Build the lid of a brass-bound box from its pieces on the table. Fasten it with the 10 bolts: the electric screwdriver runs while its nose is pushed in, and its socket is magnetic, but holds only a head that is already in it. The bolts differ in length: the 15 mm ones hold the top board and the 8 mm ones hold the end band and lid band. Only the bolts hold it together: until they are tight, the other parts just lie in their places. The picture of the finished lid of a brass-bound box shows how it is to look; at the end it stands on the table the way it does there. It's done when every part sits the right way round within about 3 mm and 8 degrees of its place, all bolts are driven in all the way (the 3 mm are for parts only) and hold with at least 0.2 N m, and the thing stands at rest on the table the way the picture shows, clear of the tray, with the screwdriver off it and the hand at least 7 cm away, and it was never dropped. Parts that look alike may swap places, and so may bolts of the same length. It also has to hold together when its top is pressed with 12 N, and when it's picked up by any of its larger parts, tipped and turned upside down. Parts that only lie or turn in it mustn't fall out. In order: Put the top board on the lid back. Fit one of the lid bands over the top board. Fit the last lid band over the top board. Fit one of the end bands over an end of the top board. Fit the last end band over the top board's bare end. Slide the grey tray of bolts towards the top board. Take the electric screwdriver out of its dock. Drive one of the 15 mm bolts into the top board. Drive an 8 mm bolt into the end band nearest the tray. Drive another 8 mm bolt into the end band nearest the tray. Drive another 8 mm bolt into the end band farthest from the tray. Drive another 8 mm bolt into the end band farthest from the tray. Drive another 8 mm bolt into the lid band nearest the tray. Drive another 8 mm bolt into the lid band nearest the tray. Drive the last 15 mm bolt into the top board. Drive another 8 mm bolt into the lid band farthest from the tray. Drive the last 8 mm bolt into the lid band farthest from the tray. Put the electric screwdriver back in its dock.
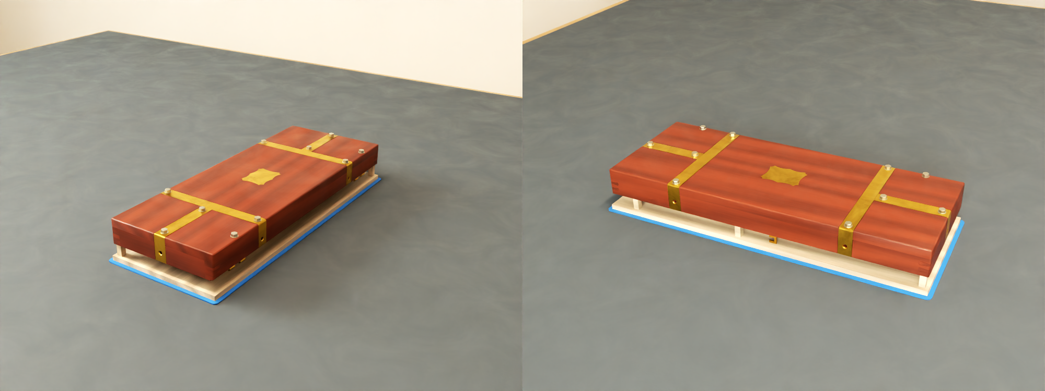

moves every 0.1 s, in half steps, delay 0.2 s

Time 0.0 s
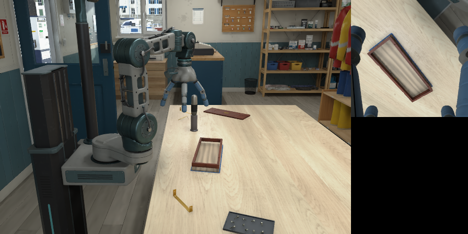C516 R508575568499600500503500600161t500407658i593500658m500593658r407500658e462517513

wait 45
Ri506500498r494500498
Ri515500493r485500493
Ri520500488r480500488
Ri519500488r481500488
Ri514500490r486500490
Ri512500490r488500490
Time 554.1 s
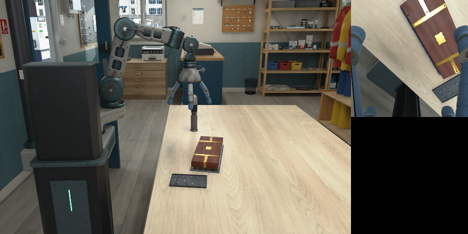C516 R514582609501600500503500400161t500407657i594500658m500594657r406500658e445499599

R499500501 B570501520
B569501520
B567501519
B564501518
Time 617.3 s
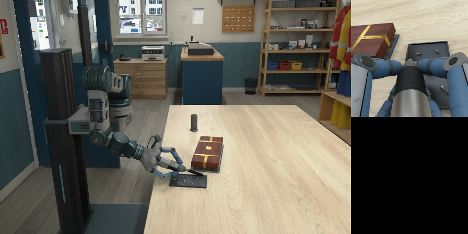C516 R500635533588547510464579449025t500473656i530500657m500517657r484500657e426542531

R501496504530512505500i453497464m502465475r533496477
R503496503531512504500i453497464m502465476r533496477
R503496503531512504500i453497464m502465476r533496477
R501498504528512504500i453497464m502465476r533496477
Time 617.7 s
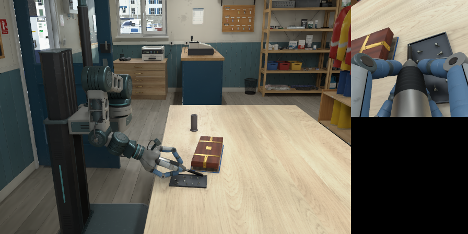C516 R500635533588547512458586472025t500473656i530500657m500517657r484500657e426542531

R501498504525510504500i453497464m502465475r533496477
R501500501504502502500i453497464m502465475r533496477
R500500500483492499500i453497464m502465476r533496477
R500502500472488499500i453497464m502465476r533496477
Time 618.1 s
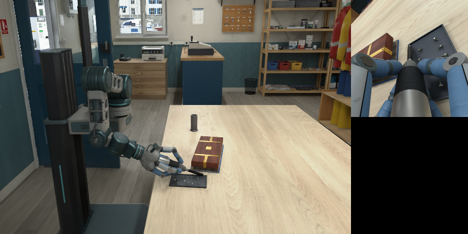C516 R500635534588546513456589487025t500473656i530500657m500517657r484500657e426543531

R501502499470486498500i453497464m502465476r533496477
R501502499470486498500i453497464m502465476r533496477
R501500499469486499500i453497464m502465475r533496477
R501500499469486499500i453497464m502465475r533496477
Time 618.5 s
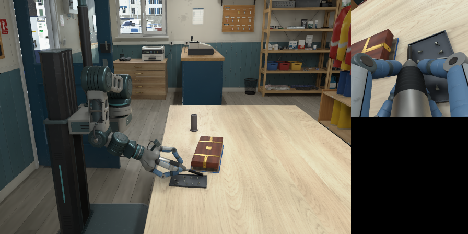C516 R500635534588546511460585465025t500473656i530500657m500517657r484500657e426543531

R501500499470486500500i453497464m502466476r533496477
R501500499472486499500i453497464m502466476r533496477
R501500499470486498500i453497464m502466476r533496477
R503500497470486498500i453497464m502466476r533496477
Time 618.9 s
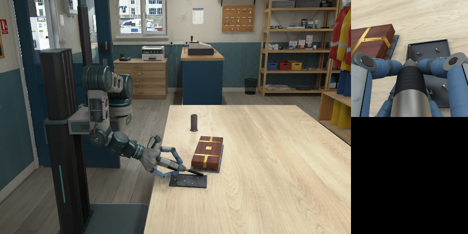C516 R500635533588547510466575444025t500473656i530500657m500517657r484500657e426542531

R503500497469486499500i453497464m502466476r533496477
R501500499469486499500i453497464m502466476r533496477
R501500499470486498500i453497464m502466476r533496477
R503500497470486498500i453497464m502466476r533496477
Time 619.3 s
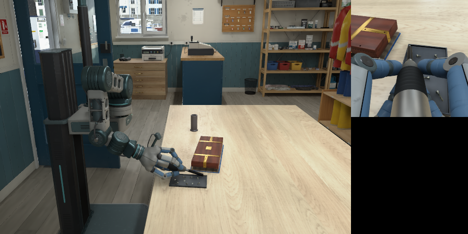C516 R500635532588547508474561426025t500473656i529500657m500517657r484500657e426542532

R503500497469486499500i453497464m502466476r533496477
R503500497469486499500i453496464m502466476r533496477
R503498497470486498500i453496464m502466476r533496477
R501498499472486499500i453496464m502466476r533496477
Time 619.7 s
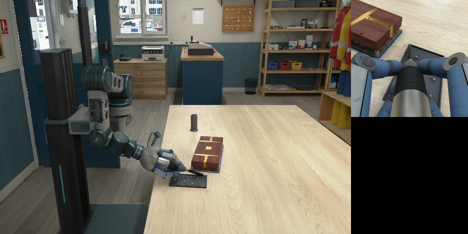C516 R500635532588546506483544412025t500473656i529500657m500517657r484500657e426543532

R501498499472486499500i453496464m502466476r533496477
R501498499469486499500i453496464m502466476r533496477
R501498499469486499500i453496464m502466476r533496477
R503498500470486498500i453496464m502466476r533496477
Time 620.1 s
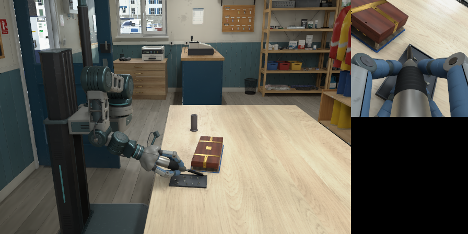C516 R500635531589546505493524403025t500473656i529500657m500517657r484500657e426543532

R503498500473486498500i453496464m502466476r533496477
R501498499477490499500i453496464m502466476r533496477
R503496500486494499500i453496464m502466476r533496477
R503496500493496501500i453496464m502466476r533496477
